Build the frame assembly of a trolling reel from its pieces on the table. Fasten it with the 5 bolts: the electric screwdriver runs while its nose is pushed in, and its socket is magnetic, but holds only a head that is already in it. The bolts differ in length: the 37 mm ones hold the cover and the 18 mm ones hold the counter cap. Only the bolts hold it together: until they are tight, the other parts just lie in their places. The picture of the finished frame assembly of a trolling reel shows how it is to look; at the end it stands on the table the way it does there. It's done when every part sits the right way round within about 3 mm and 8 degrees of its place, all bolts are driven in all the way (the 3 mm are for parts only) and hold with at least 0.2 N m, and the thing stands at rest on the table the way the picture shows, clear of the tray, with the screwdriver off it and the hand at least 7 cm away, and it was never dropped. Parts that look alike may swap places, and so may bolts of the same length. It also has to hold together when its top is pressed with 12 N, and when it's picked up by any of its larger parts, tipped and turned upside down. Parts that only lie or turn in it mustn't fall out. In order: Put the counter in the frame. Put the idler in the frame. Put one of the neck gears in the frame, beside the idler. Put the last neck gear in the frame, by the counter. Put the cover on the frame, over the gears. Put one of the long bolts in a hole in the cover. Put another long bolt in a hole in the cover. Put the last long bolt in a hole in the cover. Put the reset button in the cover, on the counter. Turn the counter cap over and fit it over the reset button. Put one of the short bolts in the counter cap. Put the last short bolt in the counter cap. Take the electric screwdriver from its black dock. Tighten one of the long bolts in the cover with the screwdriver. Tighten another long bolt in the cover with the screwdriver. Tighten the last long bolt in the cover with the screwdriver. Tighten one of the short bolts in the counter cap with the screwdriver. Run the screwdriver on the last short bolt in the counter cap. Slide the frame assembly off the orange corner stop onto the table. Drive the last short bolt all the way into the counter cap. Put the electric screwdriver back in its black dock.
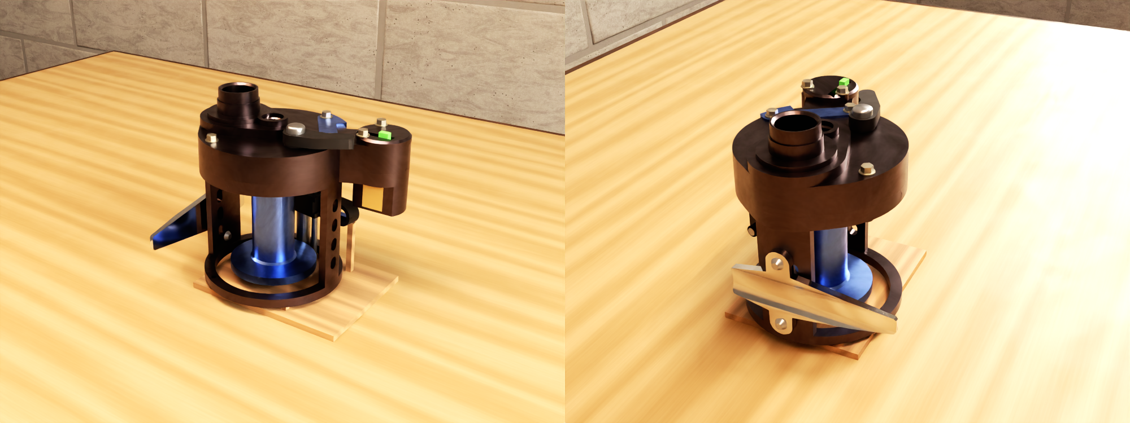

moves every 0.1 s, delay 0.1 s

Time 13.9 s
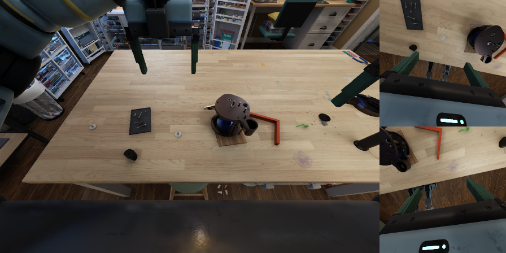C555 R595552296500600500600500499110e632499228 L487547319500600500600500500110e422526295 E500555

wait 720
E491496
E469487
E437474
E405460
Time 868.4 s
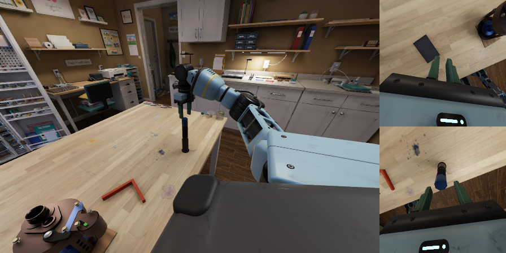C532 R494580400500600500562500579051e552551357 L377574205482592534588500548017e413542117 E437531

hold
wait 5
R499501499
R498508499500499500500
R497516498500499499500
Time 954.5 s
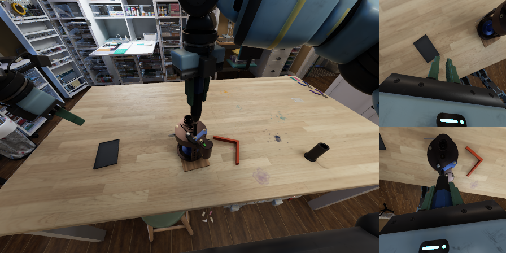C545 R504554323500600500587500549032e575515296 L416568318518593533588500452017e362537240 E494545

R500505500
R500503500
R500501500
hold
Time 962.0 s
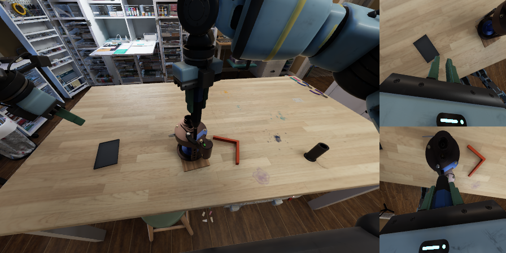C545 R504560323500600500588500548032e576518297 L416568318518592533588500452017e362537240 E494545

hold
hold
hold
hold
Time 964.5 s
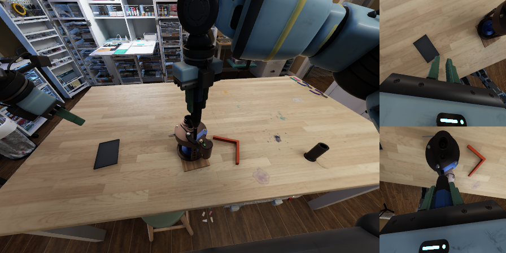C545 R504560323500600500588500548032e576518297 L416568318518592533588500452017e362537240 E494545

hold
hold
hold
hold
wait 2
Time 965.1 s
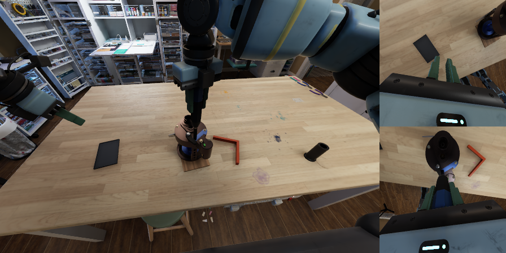C545 R504560323500600500588500548032e576518297 L416568318518592533588500452017e362537240 E494545

hold
hold
hold
hold
hold
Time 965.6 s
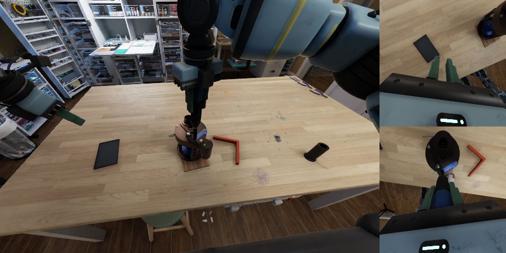C545 R504560323500600500588500548032e576518297 L416568318518592533588500452017e362537240 E494545

hold
hold
hold
hold
hold
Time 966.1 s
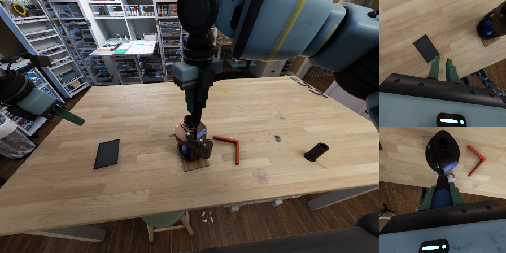C545 R504560323500600500588500548032e576518297 L416568318518592533588500452017e362537240 E494545

hold
hold
hold
hold
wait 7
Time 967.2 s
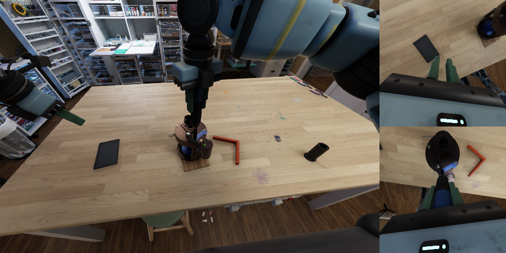C545 R504560323500600500588500548032e576518297 L416568318518592533588500452017e362537240 E494545

hold
hold
hold
hold
hold
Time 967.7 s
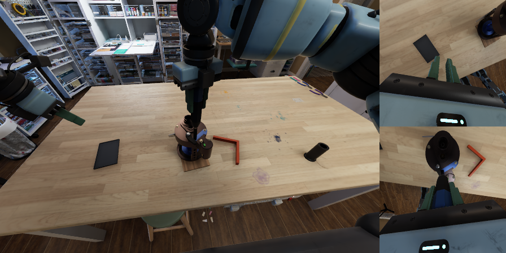C545 R504560323500600500588500548032e576518297 L416568318518592533588500452017e362537240 E494545

hold
hold
hold
hold
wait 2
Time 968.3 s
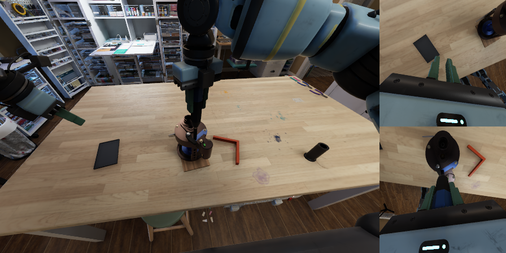C545 R504560323500600500588500548032e576518297 L416568318518592533588500452017e362537240 E494545

hold
hold
hold
hold
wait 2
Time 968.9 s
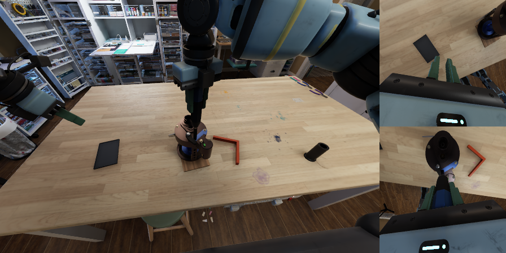C545 R504560323500600500588500548032e576518297 L416568318518592533588500452017e362537240 E494545

hold
hold
hold
hold
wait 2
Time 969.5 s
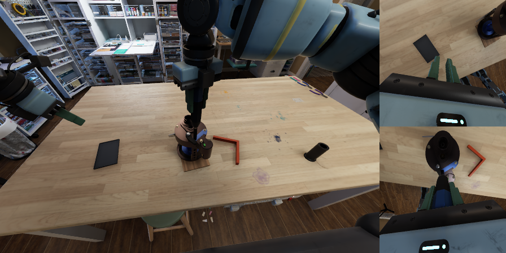C545 R504560323500600500588500548032e576518297 L416568318518592533588500452017e362537240 E494545

hold
hold
hold
hold
hold
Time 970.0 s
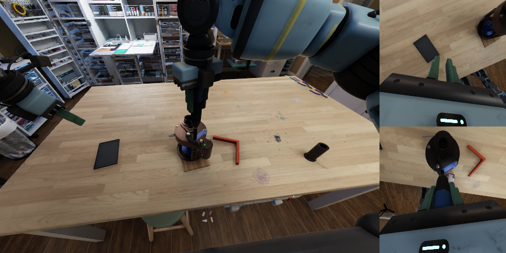C545 R504560323500600500588500548032e576518297 L416568318518592533588500452017e362537240 E494545

hold
hold
hold
hold
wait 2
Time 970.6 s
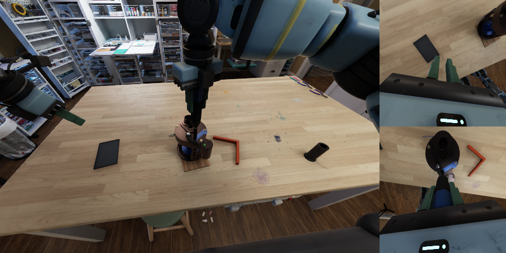C545 R504560323500600500588500548032e576518297 L416568318518592533588500452017e362537240 E494545

hold
hold
hold
hold
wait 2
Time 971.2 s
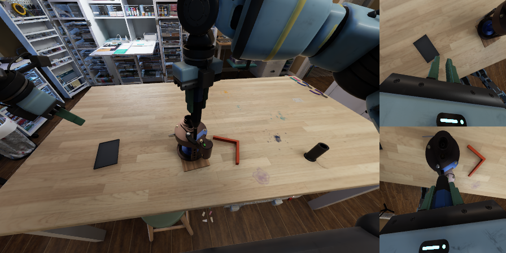C545 R504560323500600500588500548032e576518297 L416568318518592533588500452017e362537240 E494545

hold
hold
hold
hold
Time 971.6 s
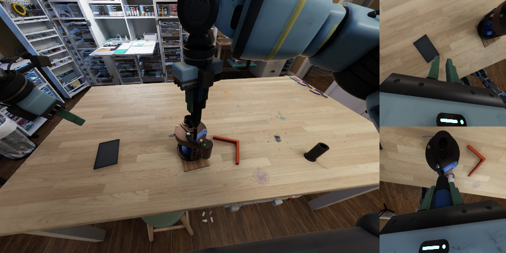C545 R504560323500600500588500548032e576518297 L416568318518592533588500452017e362537240 E494545

hold
hold
hold
hold
hold
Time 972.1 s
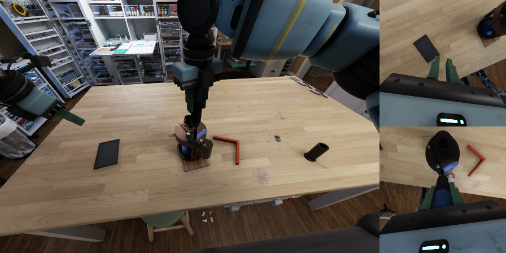C545 R504560323500600500588500548032e576518297 L416568318518592533588500452017e362537240 E494545

hold
hold
hold
hold
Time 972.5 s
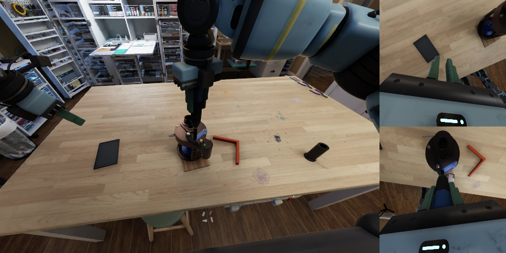C545 R504560323500600500588500548032e576518297 L416568318518592533588500452017e362537240 E494545

hold
hold
hold
hold
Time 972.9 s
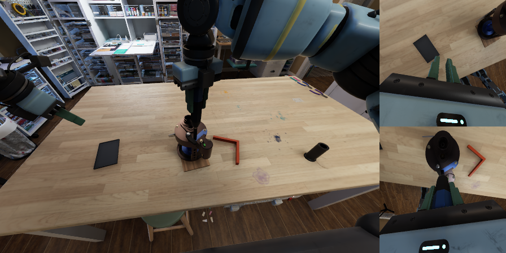C545 R504560323500600500588500548032e576518297 L416568318518592533588500452017e362537240 E494545

hold
hold
hold
hold
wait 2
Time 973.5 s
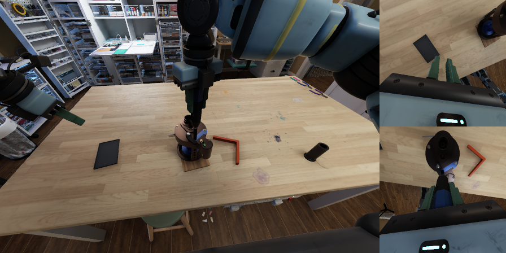C545 R504560323500600500588500548032e576518297 L416568318518592533588500452017e362537240 E494545

hold
hold
hold
hold
hold
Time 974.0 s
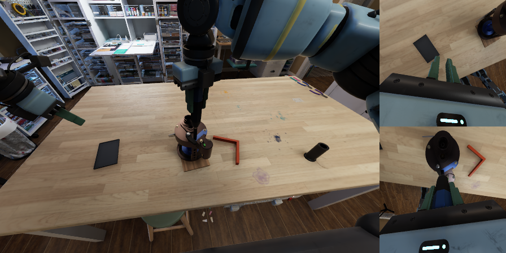C545 R504560323500600500588500548032e576518297 L416568318518592533588500452017e362537240 E494545

hold
hold
hold
hold
hold
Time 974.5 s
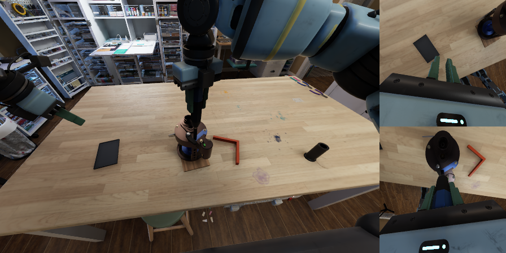C545 R504560323500600500588500548032e576518297 L416568318518592533588500452017e362537240 E494545

hold
hold
hold
hold
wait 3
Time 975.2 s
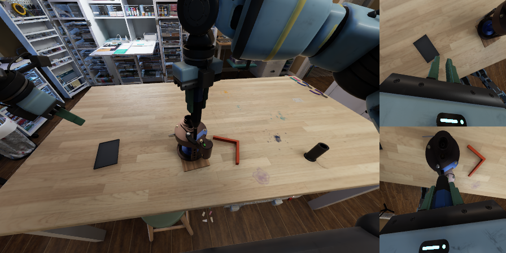C545 R504560323500600500588500548032e576518297 L416568318518592533588500452017e362537240 E494545

hold
hold
hold
hold
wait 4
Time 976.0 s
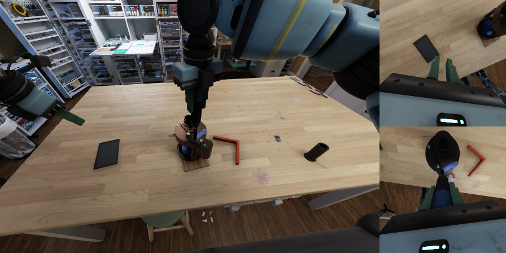C545 R504560323500600500588500548032e576518297 L416568318518592533588500452017e362537240 E494545

hold
hold
hold
hold
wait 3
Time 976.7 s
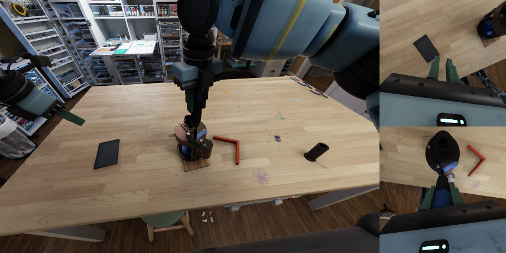C545 R504560323500600500588500548032e576518297 L416568318518592533588500452017e362537240 E494545

hold
hold
hold
hold
hold
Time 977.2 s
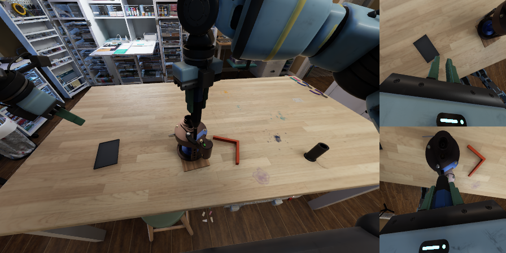C545 R504560323500600500588500548032e576518297 L416568318518592533588500452017e362537240 E494545

hold
hold
hold
hold
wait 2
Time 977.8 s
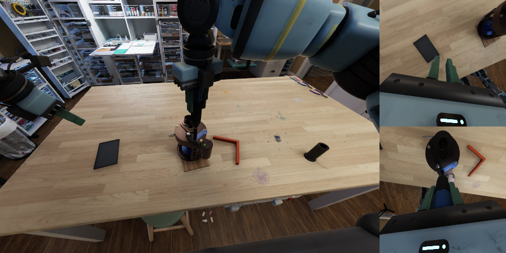C545 R504560323500600500588500548032e576518297 L416568318518592533588500452017e362537240 E494545

hold
hold
hold
hold
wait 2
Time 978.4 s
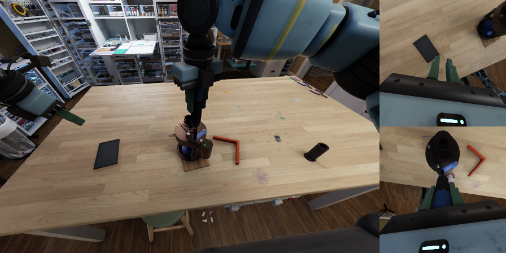C545 R504560323500600500588500548032e576518297 L416568318518592533588500452017e362537240 E494545

hold
hold
hold
hold
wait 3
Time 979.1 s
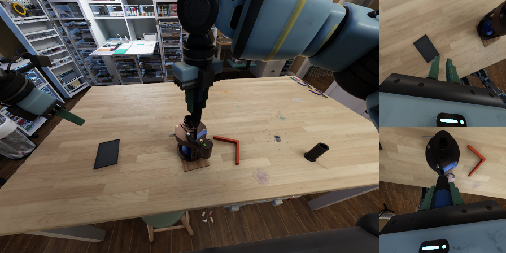C545 R504560323500600500588500548032e576518297 L416568318518592533588500452017e362537240 E494545

hold
hold
hold
hold
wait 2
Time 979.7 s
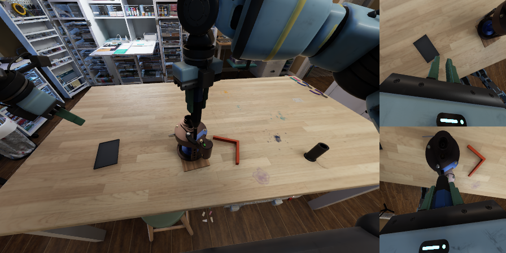C545 R504560323500600500588500548032e576518297 L416568318518592533588500452017e362537240 E494545

hold
hold
hold
hold
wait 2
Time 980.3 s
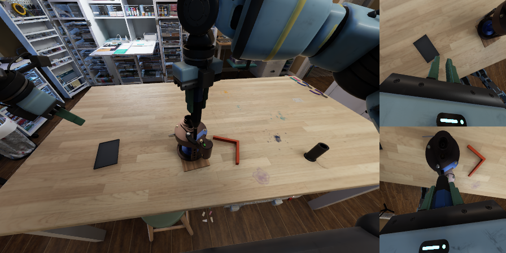C545 R504560323500600500588500548032e576518297 L416568318518592533588500452017e362537240 E494545

hold
hold
hold
hold
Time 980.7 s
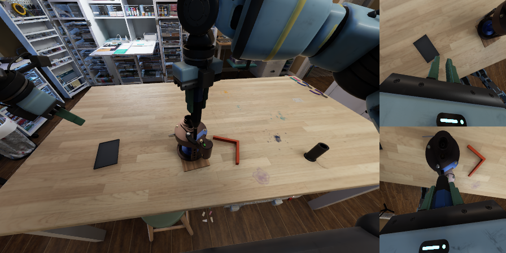C545 R504560323500600500588500548032e576518297 L416568318518592533588500452017e362537240 E494545

hold
hold
hold
hold
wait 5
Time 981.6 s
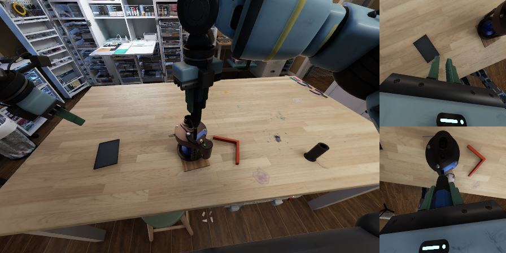C545 R504560323500600500588500548032e576518297 L416568318518592533588500452017e362537240 E494545

hold
hold
hold
hold
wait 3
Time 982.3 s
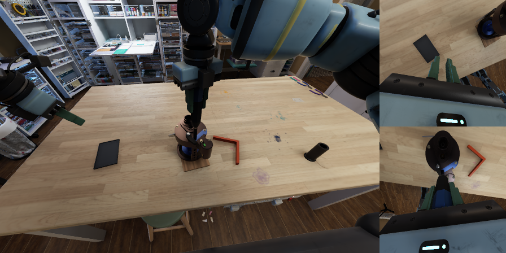C545 R504560323500600500588500548032e576518297 L416568318518592533588500452017e362537240 E494545

hold
hold
hold
hold
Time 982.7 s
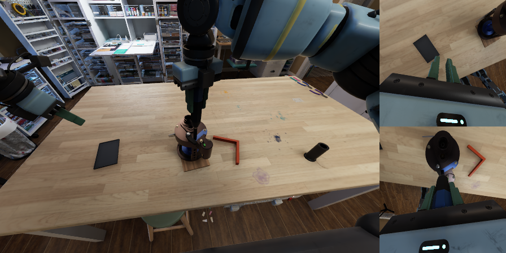C545 R504560323500600500588500548032e576518297 L416568318518592533588500452017e362537240 E494545

hold
hold
hold
hold
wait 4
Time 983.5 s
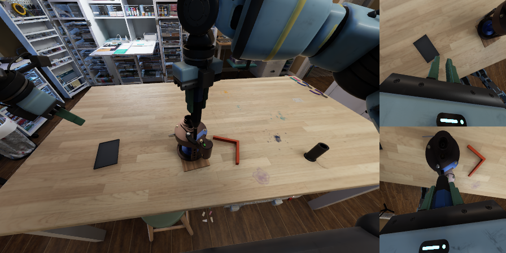C545 R504560323500600500588500548032e576518297 L416568318518592533588500452017e362537240 E494545

hold
hold
hold
hold
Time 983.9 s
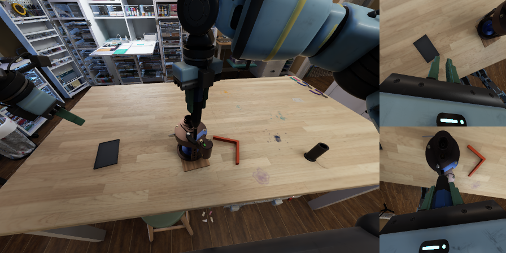C545 R504560323500600500588500548032e576518297 L416568318518592533588500452017e362537240 E494545

hold
hold
hold
hold
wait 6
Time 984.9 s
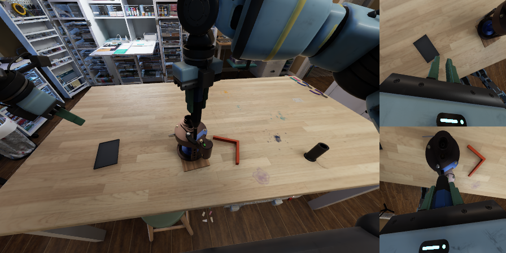C545 R504560323500600500588500548032e576518297 L416568318518592533588500452017e362537240 E494545

hold
hold
hold
hold
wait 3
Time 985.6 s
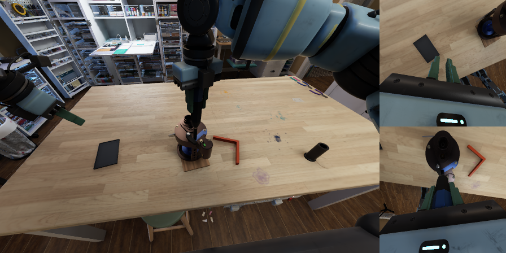C545 R504560323500600500588500548032e576518297 L416568318518592533588500452017e362537240 E494545

hold
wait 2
R501500500
R501492500
R504485498
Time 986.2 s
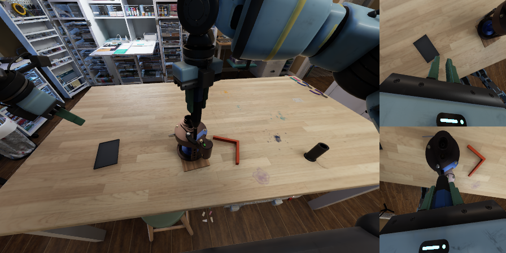C545 R505559323500600499588500548032e576518297 L416568318518592533588500452017e362537240 E494545

R510480494
R512482490
R512489490
R509495494e510495496
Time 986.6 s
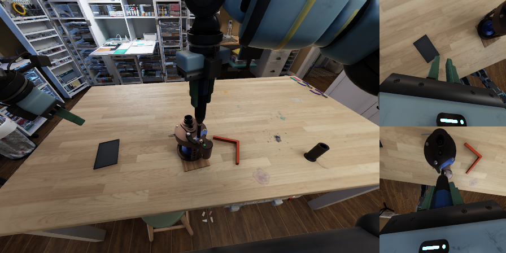C545 R508553320501600499588500548032e579515295 L416568318518592533588500452017e362537240 E494545

hold
hold
hold
hold
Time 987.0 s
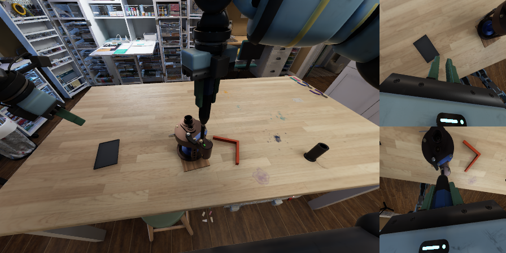C545 R510553319501600499588500548032e581514295 L416568318518592533588500452017e362537240 E494545

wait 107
R500500499
R499501499
R499502500
R500503500
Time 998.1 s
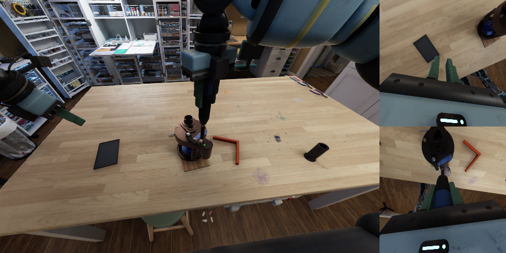C545 R510553319501600499588500548032e580515295 L416568318518593533588500452017e362537240 E494545

R500504499
R500503499
R500501500
hold
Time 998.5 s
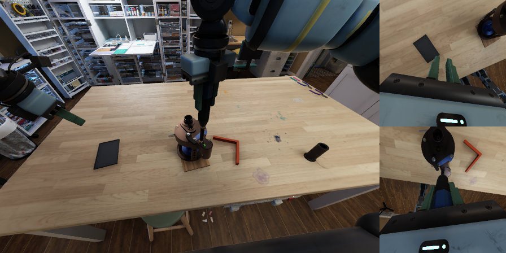C545 R510555319501600499588500548032e581515295 L416568318518593533588500452017e362537240 E494545

hold
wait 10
R500499500500499501500
R500500500
R500501500
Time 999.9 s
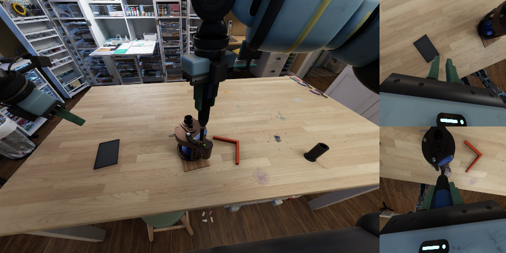C545 R510556319500600499587501549032e581516295 L416568318518593533588500452017e362537240 E494545

R500501500
R500501500
R500501499
hold
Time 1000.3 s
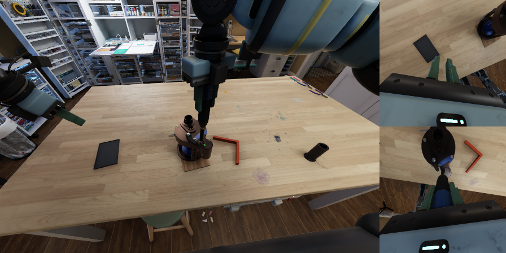C545 R510556319500600499587501549032e581516295 L416568318518593533588500452017e362537240 E494545

R500500500
R500500500
hold
R500500499
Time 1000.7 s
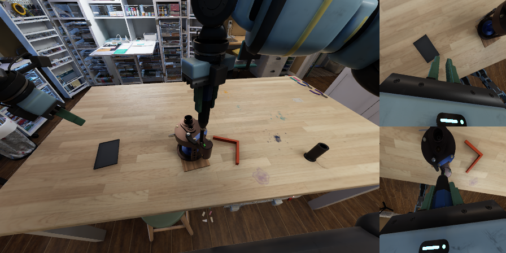C545 R510557319500600499587500549032e581517295 L416568318518593533588500452017e362537240 E494545

R500501499
R500503500
hold
R500503500
